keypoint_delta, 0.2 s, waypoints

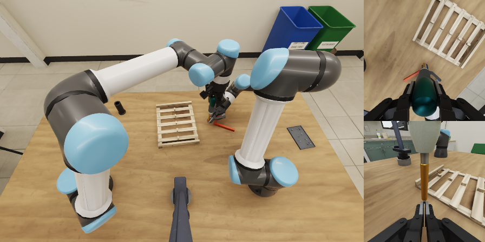R 174 787 508, -63 39 -67, -73 0 68, 2. L 158 596 492, -1 100 -1, -59 0 81, 37. Camera 850, 0 85 53, 100 0 0

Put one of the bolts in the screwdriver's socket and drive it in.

R500500500497499504504499498 L500500500504500491496500509
